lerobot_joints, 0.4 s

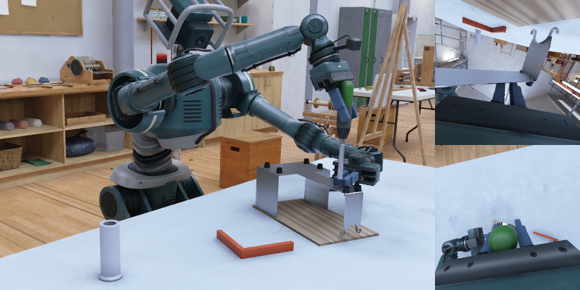R joints 108 17 -82 58 -100 88 -142, 651 -113 304, 47 3 -88, 6 -100 0, 32. L joints 63 14 -58 51 -39 56 -87, 615 -49 131, 9 -99 -6, 100 9 -1, 11. Torso joints 269. Base. Camera 1180 -1194 465, -63 75 -20, 76 65 2
{"right_j1.pos": 108.1, "right_j2.pos": 16.8, "right_j3.pos": -81.9, "right_j4.pos": 57.8, "right_j5.pos": -99.5, "right_j6.pos": 88.0, "right_j7.pos": -142.5, "right_grip.pos": 29, "left_j1.pos": 62.7, "left_j2.pos": 14.1, "left_j3.pos": -58.4, "left_j4.pos": 50.6, "left_j5.pos": -39.3, "left_j6.pos": 56.1, "left_j7.pos": -87.2, "left_grip.pos": 10, "t1.pos": 269.2, "forward.pos": 0.0, "left.pos": 0.0, "turn_left.pos": 0.0}

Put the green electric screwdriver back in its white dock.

{"right_j1.pos": 109.8, "right_j2.pos": 32.1, "right_j3.pos": -81.5, "right_j4.pos": 74.9, "right_j5.pos": -99.2, "right_j6.pos": 93.2, "right_j7.pos": -134.0, "right_grip.pos": 0, "left_j1.pos": 66.1, "left_j2.pos": 18.7, "left_j3.pos": -58.6, "left_j4.pos": 57.0, "left_j5.pos": -39.7, "left_j6.pos": 55.2, "left_j7.pos": -80.2, "left_grip.pos": 10, "t1.pos": 269.4, "forward.pos": -0.1, "left.pos": 0.1, "turn_left.pos": 0.0}
